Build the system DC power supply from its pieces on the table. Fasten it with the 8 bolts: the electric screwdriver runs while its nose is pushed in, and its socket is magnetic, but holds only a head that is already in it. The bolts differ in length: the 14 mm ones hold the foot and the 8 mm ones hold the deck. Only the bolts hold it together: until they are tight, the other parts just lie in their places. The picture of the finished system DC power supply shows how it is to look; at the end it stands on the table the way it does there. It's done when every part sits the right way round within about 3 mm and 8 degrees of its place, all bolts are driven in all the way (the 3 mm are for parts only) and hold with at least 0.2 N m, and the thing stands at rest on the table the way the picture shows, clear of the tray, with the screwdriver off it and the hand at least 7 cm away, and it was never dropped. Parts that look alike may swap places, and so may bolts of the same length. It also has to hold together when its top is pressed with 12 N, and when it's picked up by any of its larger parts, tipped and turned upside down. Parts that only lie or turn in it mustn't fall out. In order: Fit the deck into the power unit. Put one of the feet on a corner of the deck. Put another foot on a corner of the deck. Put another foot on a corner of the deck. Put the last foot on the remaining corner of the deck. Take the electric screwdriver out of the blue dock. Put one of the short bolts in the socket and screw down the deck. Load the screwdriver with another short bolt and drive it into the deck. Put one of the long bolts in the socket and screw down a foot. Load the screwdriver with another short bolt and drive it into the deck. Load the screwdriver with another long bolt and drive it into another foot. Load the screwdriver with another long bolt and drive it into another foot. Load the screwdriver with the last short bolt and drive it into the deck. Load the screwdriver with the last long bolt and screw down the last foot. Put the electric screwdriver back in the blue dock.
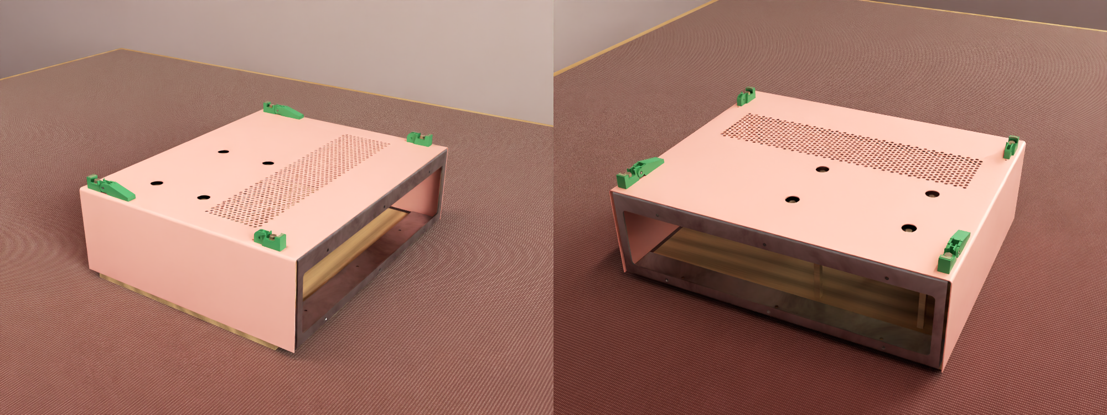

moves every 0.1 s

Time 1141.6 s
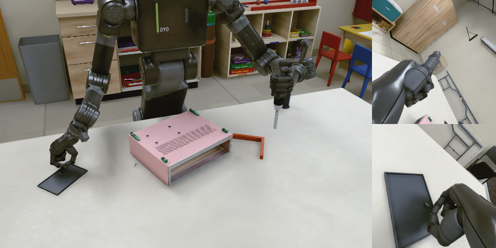C531 R390695491499600499405499469000t518539606i519552608m507544570r490541562l478540557e406648578 L561609494401501485485499599000t565405580i521461575m505468567r489469566l471454576e588634598

R501497499500499500500 L500500500501501499500
R505487495500496501500 L500507501504502497500
R510475491499491502500 L500514502508504494500
R516462486499486502500 L499523504512506492500
R521455484499483503500e485495490 L499527504514507490500
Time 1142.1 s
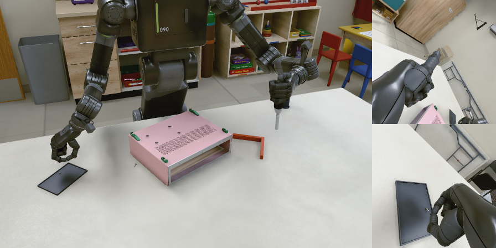C531 R394683487497600498411496455000t518539606i519552608m507544570r490541562l479540557e404648577 L561617495401509492491488599000t565405580i521461575m505468567r489469566l471454576e591631597

R523453482498481503500 L497530504515507489500
R523456483498480503500 L497530504515508489500
R524461484498480503500 L497531504515508489500
R527465486498480503500 L498531503515508489500
R529469487498480502500 L499532503516508489500
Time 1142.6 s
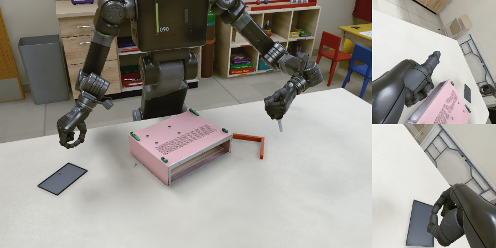C531 R407663480492599492432489427000t518539606i519552608m507544570r490541562l479540557e397645570 L560634498404526511500463593000t565405580i521461575m505468567r489469566l471454576e596625593

R530473488498480502500e490495482 L499532504516508489500
R530477489498480503500 L498531504515508489500
R530481490498480503500 L497531504515508489500
R532485491498480502500 L497532504515508488500
R534489492498480502500 L497533505515508488500
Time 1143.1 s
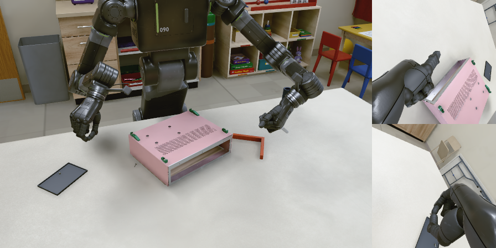C531 R423653474491599486462484409000t518539606i519552608m507544570r490541562l479540557e394643561 L559652501413536532504438579000t565405580i521461575m505468567r489469566l471454576e596622584

R534494494498481503500 L498532505515508489500
R536497495498480503500 L498532505515508489500
R536499496498480503500 L498532505515508488500
R537500496498480502500e499496488 L497532506515508488500
R537501496498480502500 L497532505515508489500
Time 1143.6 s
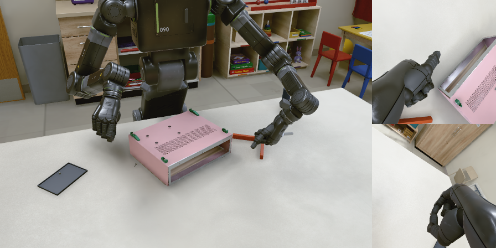C531 R442652472492598480497479402000t518539606i519552608m507544570r490541562l479540557e394642555 L559670504425538554501419559000t565405580i521461575m505468567r489469566l471454576e591621572

R536500497498480502500 L497529504514507490500
R537500498498480503500 L497523503511506491500
R537499499498480503500 L498516503507504493500
R537498500498480502500 L499507502503502495500
R537498501498480502500 L500501502501501498500
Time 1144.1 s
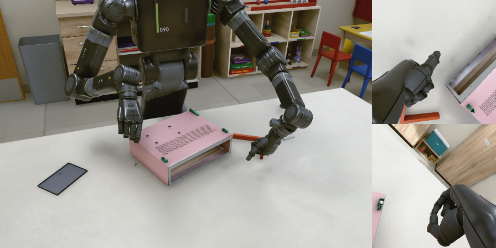C531 R460653470494596474533477408000t518539606i519552608m507544570r490541562l479540557e396641548 L558679506433536565497411546000t565405580i521461575m505468567r488469566l471454577e584620562

R537498502498480502500i500498499 L500498501m500497495
R538498503498480503500
R537499505498480503500 L500499500499500498500
R537499506498481502500
R537499506498480502500
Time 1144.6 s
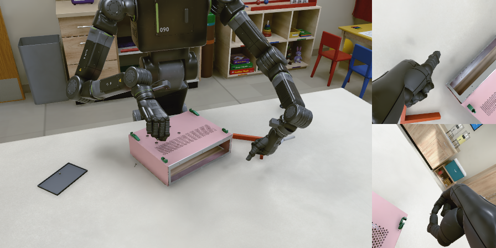C531 R479653472499595470563477426000t518539606i519552608m507544570r490541562l479540557e400640539 L558679506434537565497412547000t565405580i521461575m505468567r488469566l471454577e584620562

R538498506498480502500 L499498501
R538499507498480503500
R539499509498480503500
R538499510498480503500
R537499510498480502500
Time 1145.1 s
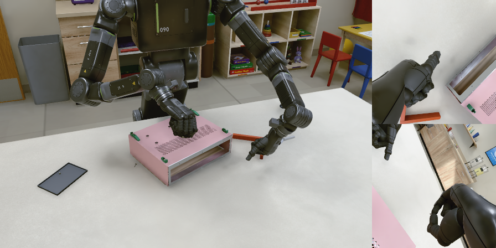C531 R499653475505594467586479454000t518539606i519552608m507544570r490541562l479540557e408638530 L558679506434537565497412547000t565405580i521461575m505468567r488469566l471454577e584620562

R537500511498480502500
R536502512499480502500
R535503512499480503500
R535504512498480503500
R533504513498480502500
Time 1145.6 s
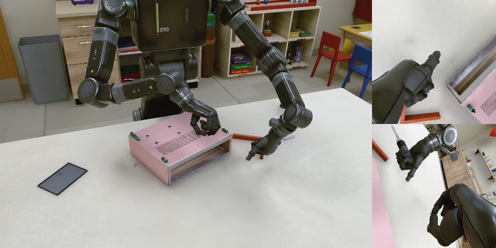C531 R518655480511594467598484488000t518539606i519552608m507544570r490541562l479540557e418634521 L558679506434537565497412547000t565405580i521461575m505468567r488469566l471454577e584620562

R531505515498481502500
R529506516498480502500
R528508517498480503500
R527508517498481503500
R527509519499481503500
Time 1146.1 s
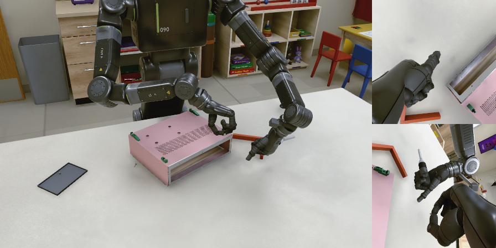C531 R534659488517593469597489522000t518539606i519552608m507544570r490541562l479540557e428630514 L558679506434537565497412547000t565405580i521461575m505468567r488469566l471454577e584620562

R527510520499480502500
R524511519499481502500
R519509515499485502500
R513506511499490501500
R505503507499495500500
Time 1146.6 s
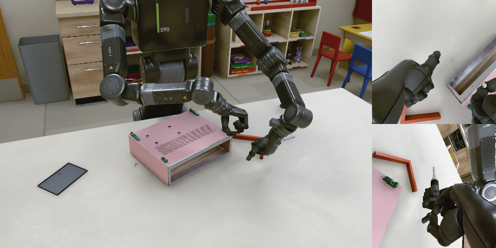C531 R544664495522594472588493547000t518539606i519552608m507544570r490541562l479540557e439627512 L558679506434537565497412547000t565405580i521461575m505468567r488469566l471454577e584620562

hold
R498499501500500500500
hold
hold
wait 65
L497496494499498498500
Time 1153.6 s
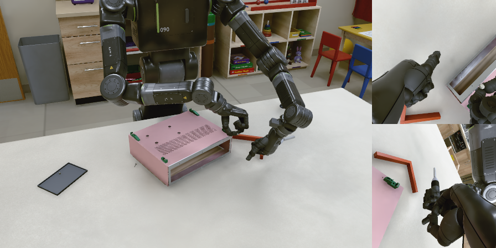C531 R544664496522594472588493547000t518539606i519552608m507544570r490541562l479540557e440627512 L558679506434537565497412547000t565405580i521461575m505468567r488469566l471454577e584620562

L494491484497495497500
L491484472495492496500
L488478462494489495500e496489485
L486474456493486495500
L485472455492484495500
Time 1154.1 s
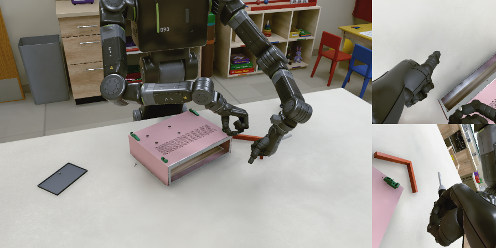C531 R544664496522594472588493547000t518539606i519552608m507544570r490541562l479540557e440627512 L554672490427545551485416552000t565405580i521461575m505468567r488469566l471454577e582616557

L486470456492483496500
L487468457492483498500
L489467458492482499500
L490465459492482500500
L491464462493482501500
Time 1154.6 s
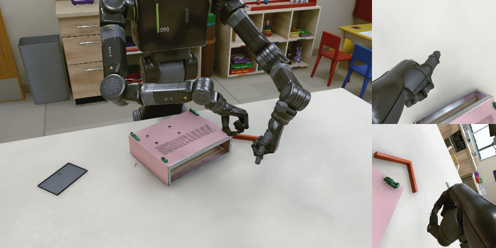C531 R544664496522594472588493547000t518539606i519552608m507544570r490541562l479540557e440627512 L548657467417552520466424555000t565405580i521461575m505468567r488469566l471454577e580612551

L494463463493481502500
R494496501 L496464465494481503500e497488490
R484491502501502500500 L497464467494482504500
R471484503502503500500 L499465469494482504500
R459478505502505500500 L500466473495482505500
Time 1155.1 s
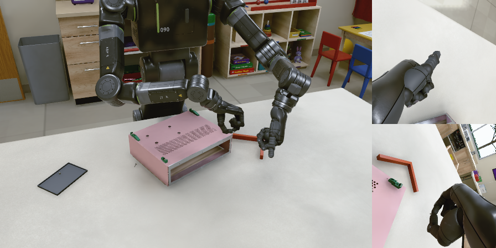C531 R539661496521594473589493545000t518539606i519552608m507544570r490541562l479540557e434627512 L547639447412546486454427551000t565405580i521461575m505468567r488469566l471454577e578607546

R458480505503508500500 L501467477496482506500
R465489501505512500500 L501467479496482507500
R483503497508515500500 L502471484496485506500
R503516492508517500500 L503478488497488505500
R518525489508518500500 L503486493499492503500
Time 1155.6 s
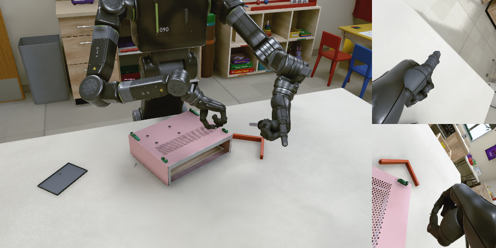C531 R526659496516596478596489524000t518539606i519552608m507544570r490541562l479540557e423630515 L548624436415534459449425543000t565405580i521461575m505468566r488469566l471454577e577605545

R525528487508518500500 L502493498
R526529487508517500500
R525528487507517500500 L499498502501500500500
R521524489506515500500
R516519492504512499500
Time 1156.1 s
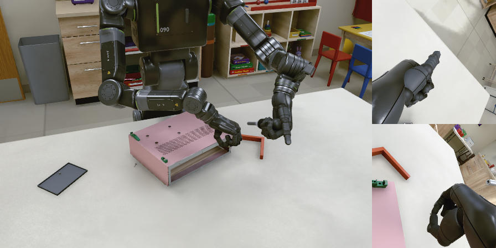C531 R538674490510599488599489493000t518539606i519552608m507544570r490541562l479540557e437635520 L548623435416532456450424541000t565405580i521461575m505468566r488469566l471454577e577605545

R511511495502507499500
hold
R501499500
R499499501
hold
hold
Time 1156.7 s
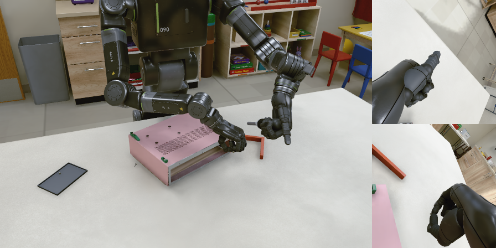C531 R541677488510599490598488487000t518539606i519552608m507544570r490541562l479540557e440635522 L548623435416532456450424541000t565405580i521461575m505468566r488469566l471454577e577605545

hold
hold
R499499501500501500500
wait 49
R499495500499499500500t500503498i501498498
R497484499498496500500t500505497i501496497m500500498r499501498l500500498
